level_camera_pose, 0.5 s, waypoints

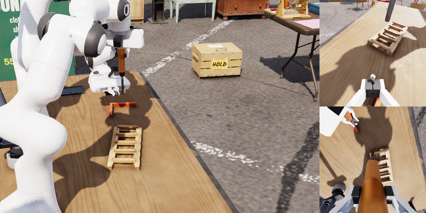R -154 596 1764, 2 100 -4, 97 -3 -24, 34. L -194 829 1867, 48 35 -80, -83 -12 -55, 2. Camera 940, 1 43 90, 100 -2 0
R462649691502600496597497476034 L452707717548535420417488445002

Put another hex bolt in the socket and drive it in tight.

R461649693500600501597500477000 L459705695551514415415500448000
